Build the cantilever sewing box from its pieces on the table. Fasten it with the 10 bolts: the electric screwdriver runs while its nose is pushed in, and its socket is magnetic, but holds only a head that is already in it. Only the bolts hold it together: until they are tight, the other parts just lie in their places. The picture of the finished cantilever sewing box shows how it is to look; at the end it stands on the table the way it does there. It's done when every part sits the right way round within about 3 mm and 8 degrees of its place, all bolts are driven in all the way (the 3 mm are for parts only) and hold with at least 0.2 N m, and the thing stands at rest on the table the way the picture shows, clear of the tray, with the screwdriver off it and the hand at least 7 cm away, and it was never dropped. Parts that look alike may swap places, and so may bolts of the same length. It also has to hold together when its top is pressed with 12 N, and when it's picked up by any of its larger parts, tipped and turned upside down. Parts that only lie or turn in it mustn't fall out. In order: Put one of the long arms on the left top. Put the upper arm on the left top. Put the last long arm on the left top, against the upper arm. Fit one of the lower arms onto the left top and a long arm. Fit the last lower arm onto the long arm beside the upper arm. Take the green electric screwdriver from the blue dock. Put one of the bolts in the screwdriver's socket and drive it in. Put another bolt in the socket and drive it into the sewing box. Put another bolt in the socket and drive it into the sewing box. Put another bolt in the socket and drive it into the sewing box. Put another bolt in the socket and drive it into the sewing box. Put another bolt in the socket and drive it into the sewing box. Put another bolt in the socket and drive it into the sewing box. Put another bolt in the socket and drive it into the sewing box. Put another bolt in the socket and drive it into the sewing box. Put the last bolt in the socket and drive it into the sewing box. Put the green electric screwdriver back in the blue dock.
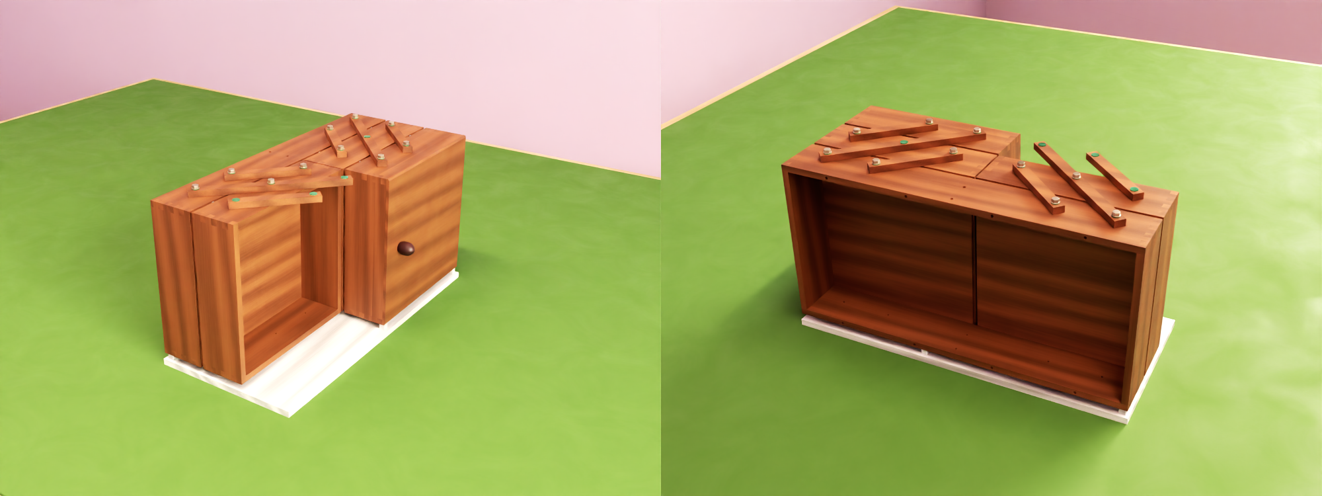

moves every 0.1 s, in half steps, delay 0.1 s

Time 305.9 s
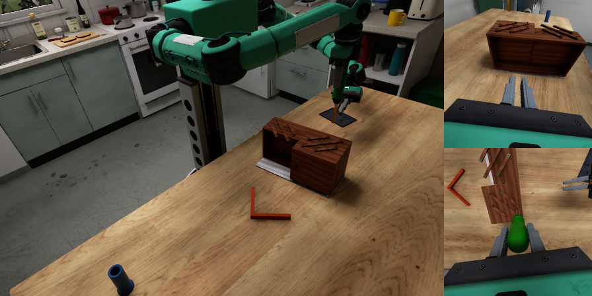C538 R582609447501600500560500580034e494569418 L603662492447541426423512562010e615626624

R439514433 L509524561522512474500
R450514448 L507522561522512474500
R467514470 L508522562522512474500
R483516487 L509522564523512476500
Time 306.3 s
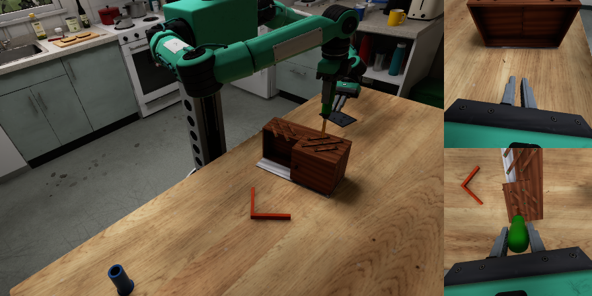C538 R569612433500600500560500580034e480572410 L606668505451563440431515571010e617616629

R494510497 L510524563523512476500
R496502498 L513526559522512474500
L511526560524514473500
L509524561524514473500
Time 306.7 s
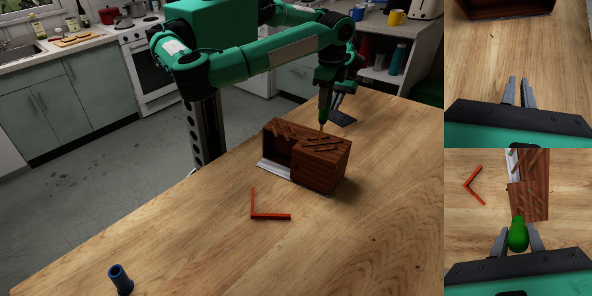C538 R568615431500600500559500580034e477574409 L609674519460580455441515579010e618608633

L510522563522512474500
L511524565523512476500
L510524563523512476500
L511522560522512474500
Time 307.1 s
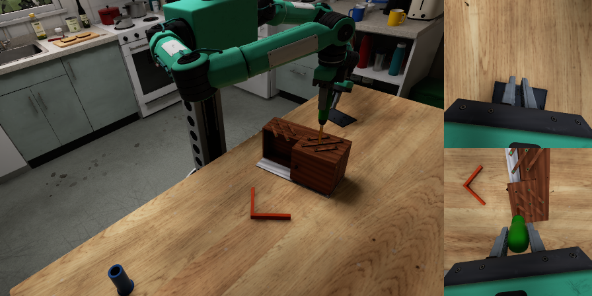C538 R567615430500600500560500580034e477574409 L611679532473593473451511587010e617603636

L513522559524512473500
L513522559524512473500
L513528555521510477500
L510532547517510481500
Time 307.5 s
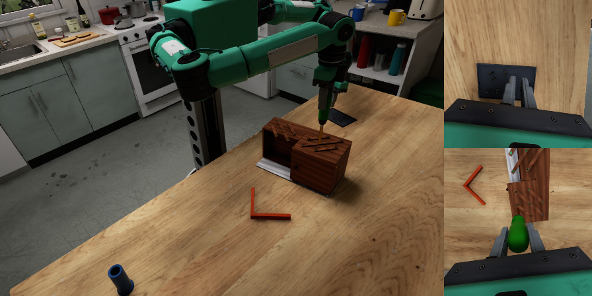C538 R567615430500600500560500580034e477574409 L615685545491599491461505592010e617601638

L506530531511506487500
L502522512
L499512503
hold
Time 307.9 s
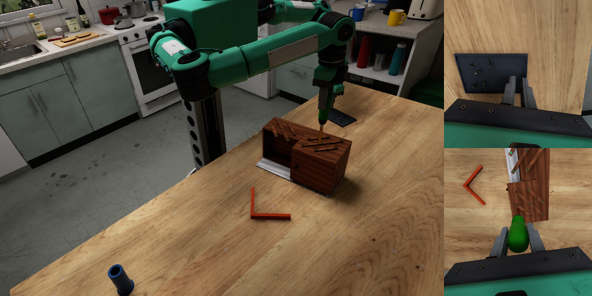C538 R568615431500600500560500580034e477574409 L617691552500600500465500594010e616602639

hold
hold
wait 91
L497498499500500500504
L494496494500498500500
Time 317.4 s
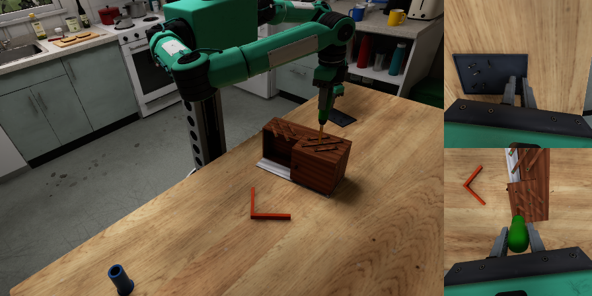C538 R567615431500600500560500580034e477574409 L617692552500600500465500594010e616602639

L492492482500494500500
L486486462498486501500
L480482440495478503500
L474480421493472504500e513548449
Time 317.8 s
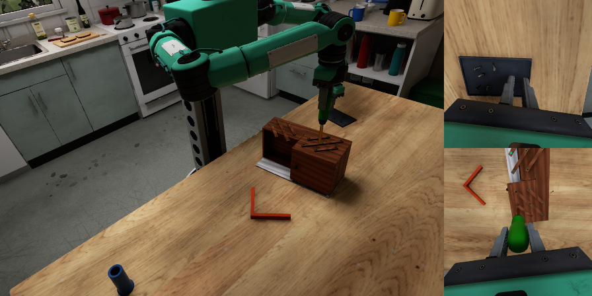C538 R567615431500600500560500580034e477574409 L615690548499600499460501592014e617605636

L469478409494466506503
L469474405494464506500
L471474404494464506494
L474474405493464504500
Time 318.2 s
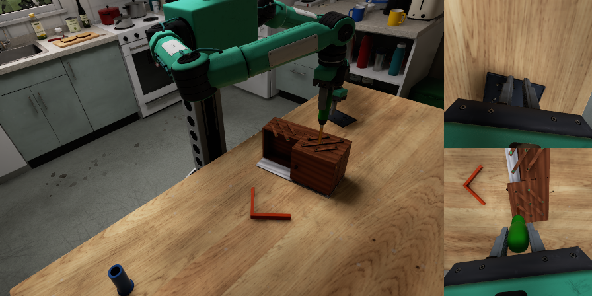C538 R568615430500600500560500580034e477574409 L610686529496600494440502580017e619616624

L476474405493464504500
L476476405491464505500
L473478403491464505500
L471478404494464506500
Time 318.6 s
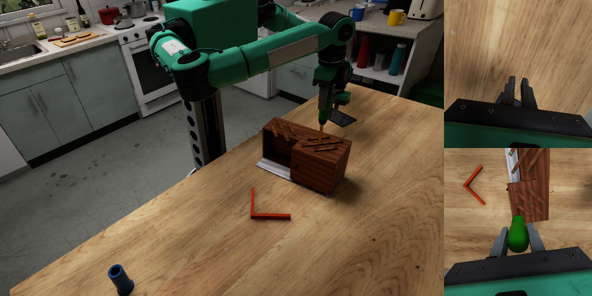C538 R568615430500600500560500580034e477574409 L605681508495599487420504560011e620628608

L471474404494464506500
L469472405493464504500
L468472403491464505500
L470484411493466504500
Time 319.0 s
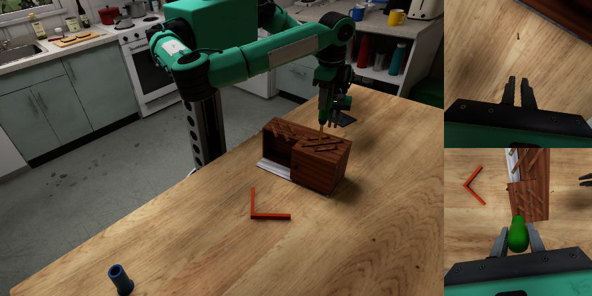C538 R567615430500600500560500580034e477574409 L599676487495598482407502536011e617636588

L475502423495472503500
L479526443495482503500
L488548463496490500500
L494558481
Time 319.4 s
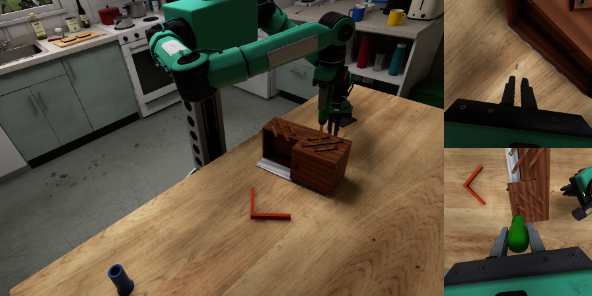C538 R567615430500600500560500580034e477574409 L594677470496597477401500516011e612642573

L495558491
L497546495500500500500
L496530498
L497514499
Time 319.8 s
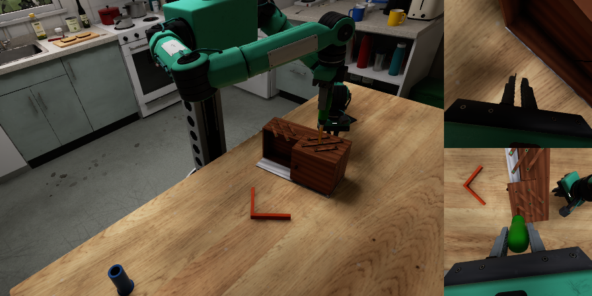C538 R567615430500600500560500580034e477574409 L593689467497597476401500515011e609646572

L498504501
hold
hold
hold
hold
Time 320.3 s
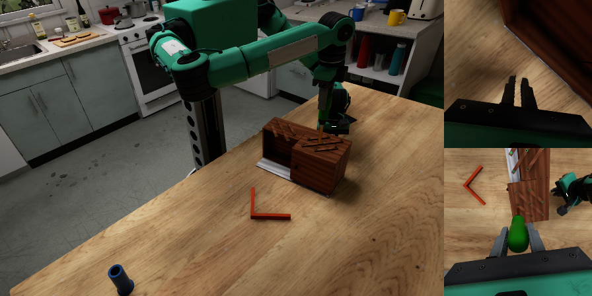C538 R567615430500600500560500580034e477574409 L593691467497597476401500515011e608647572

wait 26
L499504498500498500500
L502512495500496500500
L505522493500496500500
L505530493500494500500
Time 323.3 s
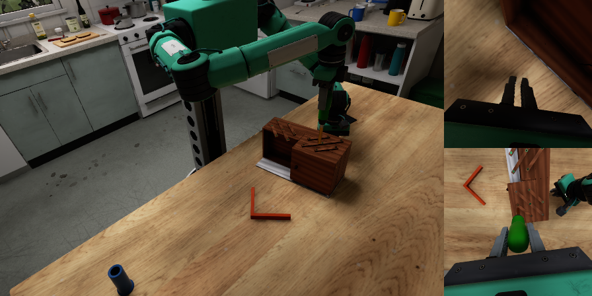C538 R567615430500600500560500580034e477574409 L593693466497597476401500513011e608647571

L502530495
L497522499
L498510501
L498502501
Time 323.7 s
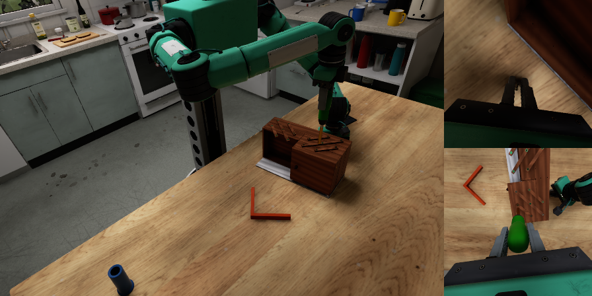C538 R567615430500600500560500580034e477574409 L594699465497597476401500511011e606649571

hold
L498500501499500498496
hold
hold
hold
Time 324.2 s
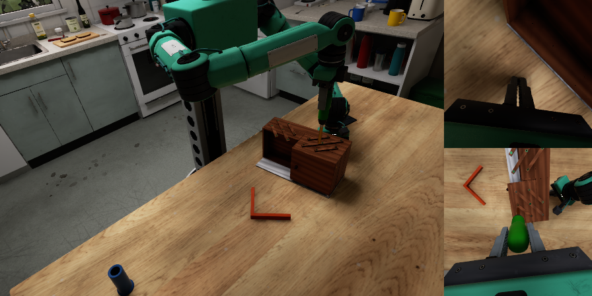C538 R567615430500600500560500580034e477574409 L594699465498597476401501511005e606649571

hold
hold
L501500502500500500495
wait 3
L497500502
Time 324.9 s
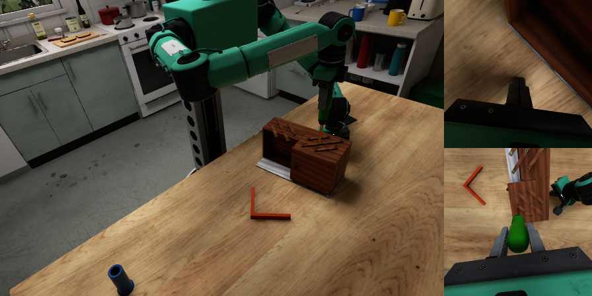C538 R567615430500600500560500580034e477574409 L594699465498597476401500511001e606649571

hold
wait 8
L497498502
L497492502
L502488503503500501500
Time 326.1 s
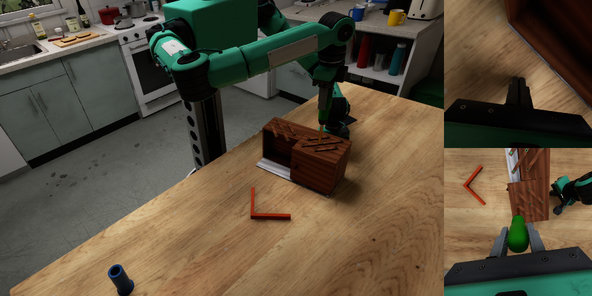C538 R567615430500600500560500580034e477574409 L594699465498597476401500511001e606649571

L510486510509500500500
L521488520518500499500
L529492527526500497500
L530498529528500496500
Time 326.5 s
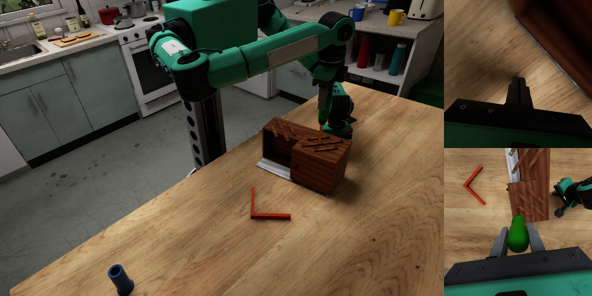C538 R567615430500600500560500580034e477574409 L597697468498599485401500511001e607647569

L525506525521500497500
L517510518515500498500
L508510509
L502508503502500499514
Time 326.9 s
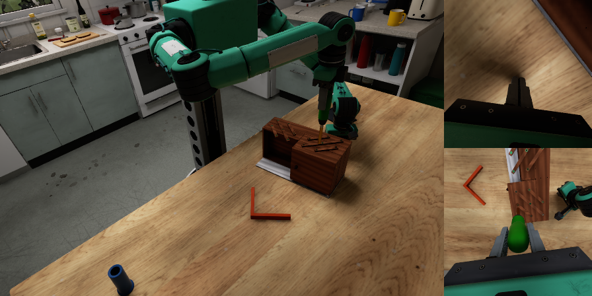C538 R567615430500600500560500580034e477574409 L602699472500600500401500511001e609644566

L498504501500500500508
hold
L498498501
hold
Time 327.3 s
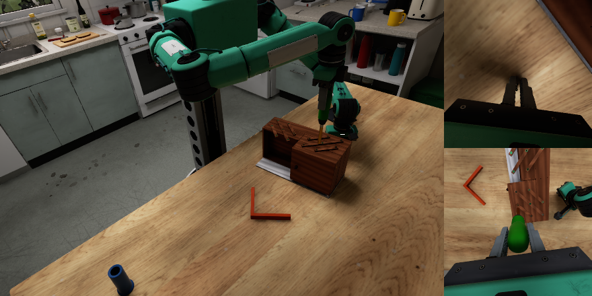C538 R567615430500600500560500580034e477574409 L602700472500600500401500511009e609645566

hold
hold
L499500503
L500500504
hold
hold
L499500503500500500491
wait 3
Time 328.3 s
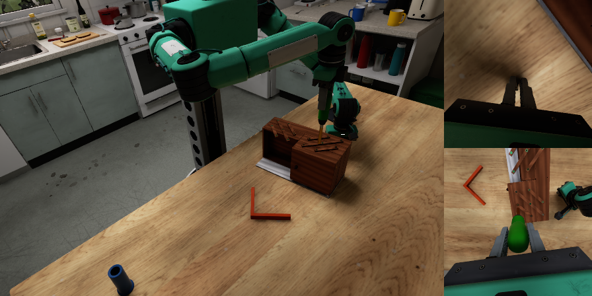C538 R567615430500600500560500580034e477574409 L603700473500600499401500511009e609645566

hold
hold
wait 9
R500496504500504500500 L498494504
R502496508500512500500 L498482504
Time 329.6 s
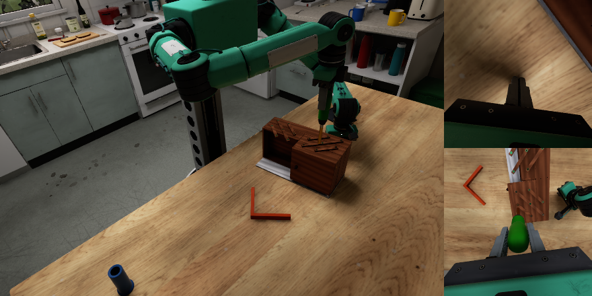C538 R567615430500600500560500580034e477574409 L603699473500600500401500511001e609645566

R508494514500520500500 L498466501499494503500
R513492518500528500500 L496454498499484510500
R515492522500534500500 L494456497497478515500
R516492523500536500500 L494466497496474518500e503498498
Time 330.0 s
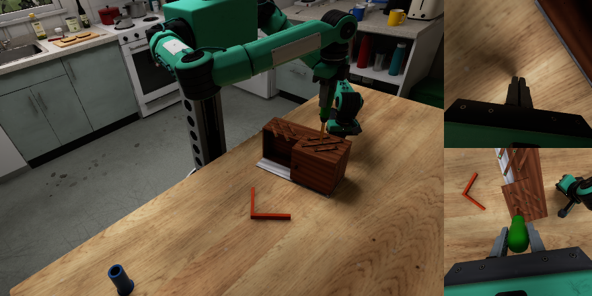C538 R570614433500600500573500569034e480573410 L602692473495600499400495503001e610644566

R516490523499536498500 L494474497497470520500
R517488525499536498500 L494478497497470523500
R514490524500536500500 L495478498498470522500
R513492523500536500500 L495478498498470522500
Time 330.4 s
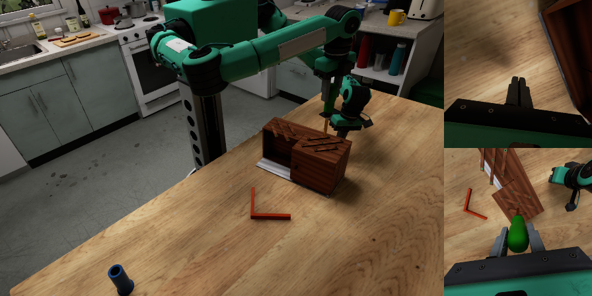C538 R574613438500600500589500546034e484572413 L601687472481598494404480482001e610644568

R511494524500536500500 L494478497498472522500
R509494525500536500500 L494480494501472522500
R509492525500536500500 L494480494504472523500
R513490523500536500500 L494482497504472523500
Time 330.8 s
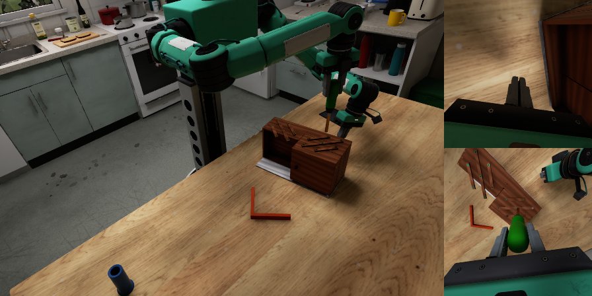C538 R577612443500600500598500521034e488571415 L600683471466593489415465462001e608646569

R516490521500536500500 L493480499504472523500
R516490521499536498500 L494480501504474523500
R516490521499536498500 L496480500505474525500
R515492522500536500500 L496480498507474524500
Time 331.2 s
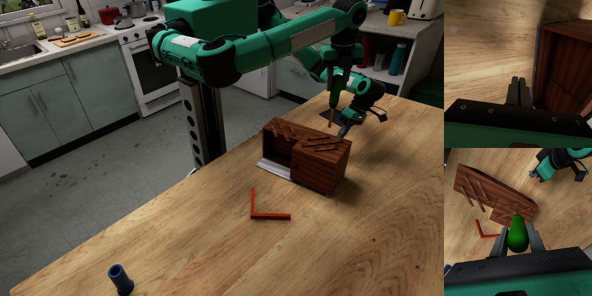C538 R581610447500600500600500494034e492570417 L600679470453587483431453445001e607648569

R513492523500536500500 L495478496508476526500
R514490520500536500500 L495478496509476525500
R514490520500536500500 L495478496509476525500
R512492521499536498500 L495478496510478526500
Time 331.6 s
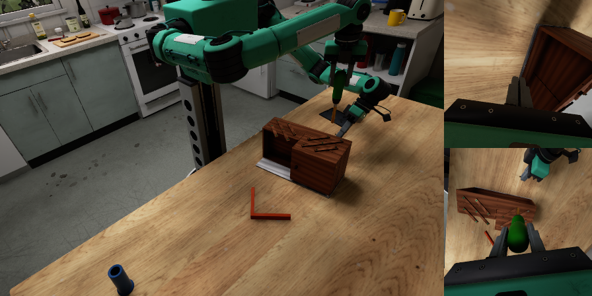C538 R584609452500600500594500467034e497568420 L599675470441578479453446431001e605650569

R515494522499536498500 L494478497511478528500
R516494521500536500500 L493476495513480527500
R515492519500538500500 L494476497513480527500
R514492520500536500500 L492476498513480527500
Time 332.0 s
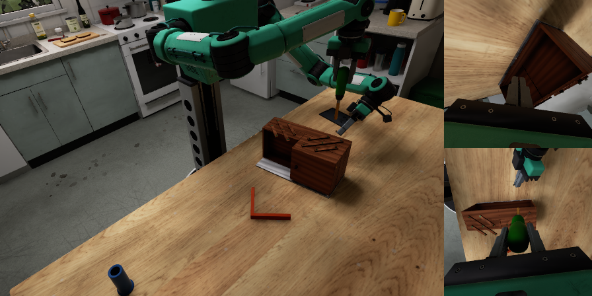C538 R588609456500600500582500442034e501567424 L599670468430567475476445420001e603651568

R512492521500536500500 L492478498515480526500
R511490524500536500500 L494478497515482526500
R515490522499536498500 L495476496516484528500
R515490519499536498500 L495476496516486528500
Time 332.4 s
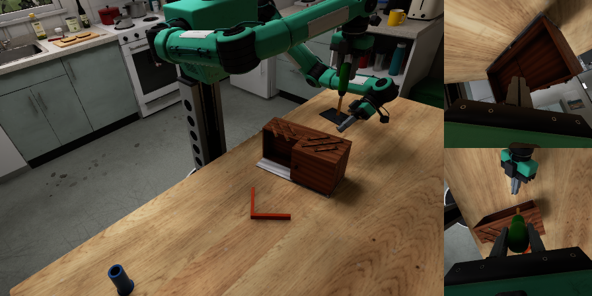C538 R592607461500600500563500422034e505566427 L598666468422555471499452412001e601653567

R513490518500536500500 L496474498516486528500
R511490519502534499500 L496474498517486530500
R508492518499530498500 L496474498518488529500
R505492513499522498500 L495476498518490529500
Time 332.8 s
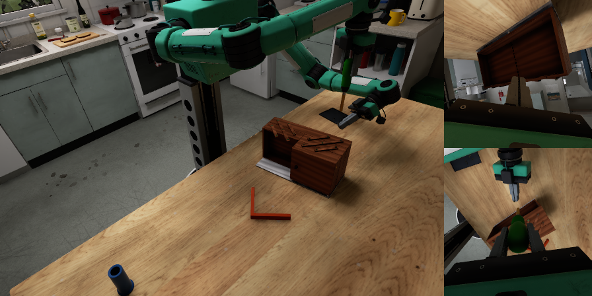C538 R595606465500600500541500409034e509565431 L598661467414541468518465408001e600654565

R502492508500512500500 L495476498518490529500
L496476498518490529500
L496476498518490529500
L496478498518492529500
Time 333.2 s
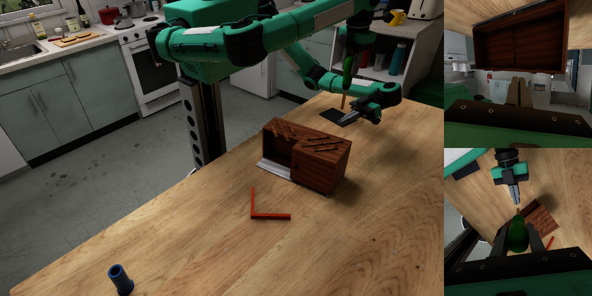C538 R596606466500600500533500406034e510564432 L597656467410526466530484406001e598654564

L496480498517492525500
L496484498511494519500
L497490499506498510500
hold
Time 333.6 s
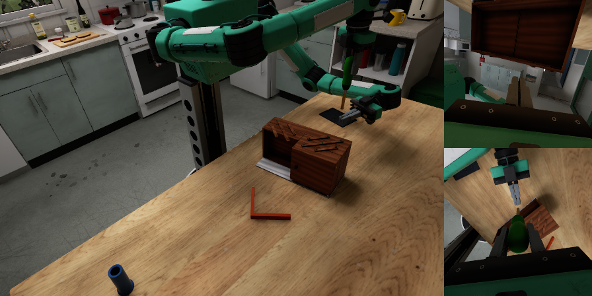C538 R596606466500600500533500406034e510564432 L597653466408514464536499407001e597656563

hold
hold
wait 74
R496496500500506500500
R497496502500514500500
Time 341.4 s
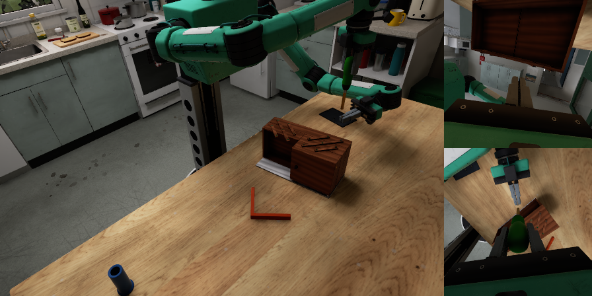C538 R596606466500600500533500406034e510564432 L597653466408514464536500407001e597656563

R498498501500522500500
R498498501500530500500
R497498502500536500500
R497496502499538498500
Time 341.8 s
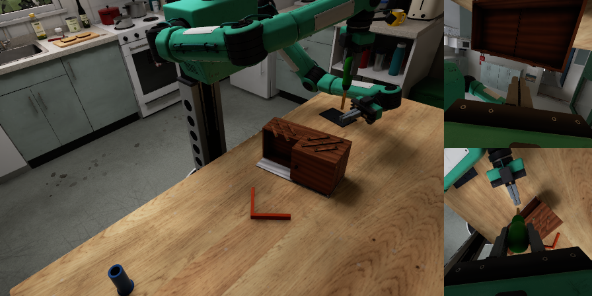C538 R596606466500600500518500402034e510564432 L597653466408514464536500407001e597656563

R497496502499538498500
R497496502500538500500
R498498501500538500500
R498498501500538500500
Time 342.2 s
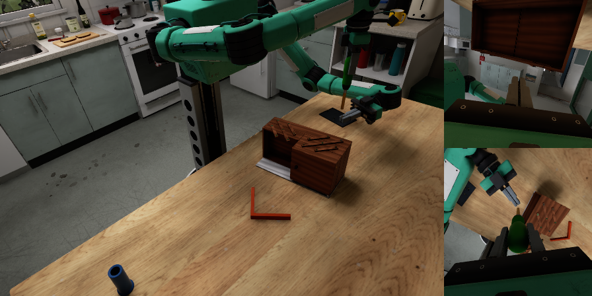C538 R596606466500600500490500401034e510563433 L597653466408514464536500407001e597656563

R497498502500538500500
R495496503500536500500
R497494502499536498500
R496496500499538498500
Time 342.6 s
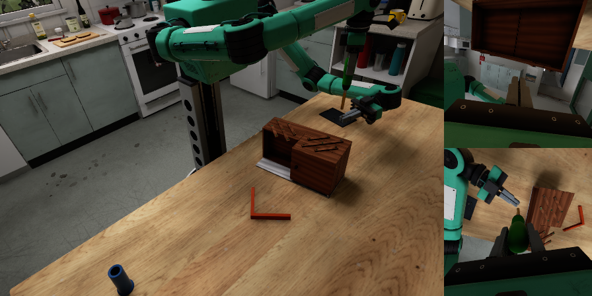C538 R597606467500600500462500407034e510562433 L597653466408514464536500407001e597656563

R496496500500538500500
R498496501500538500500
R498496501500538500500
R497498502500536500500
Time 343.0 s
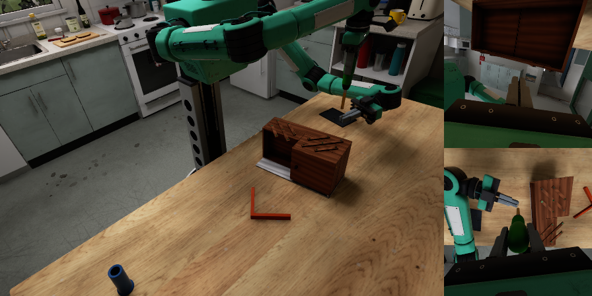C538 R597606467500600499438500422034e510562433 L597653466408514464536500407001e597656563

R497496502500536500500
R497496502500536500500
R497496502500530500500
R497498502500522500500
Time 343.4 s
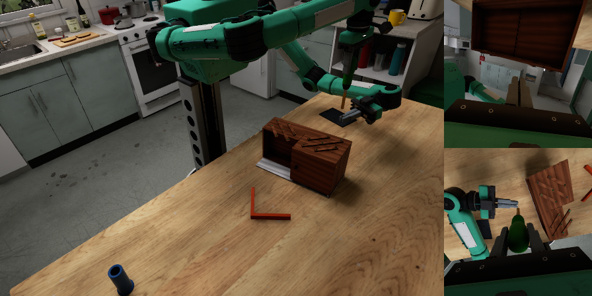C538 R597606467500600500419500442034e511561433 L597653466408514464536500407001e597656563

R497498502500514500500
hold
hold
hold
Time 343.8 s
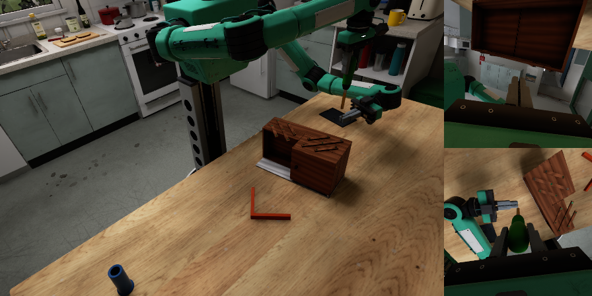C538 R597606467500600500413499451034e511561433 L597653466408514464536500407001e597656563

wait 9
R496498500
R498506497
R502514495
R502524495
R500528496
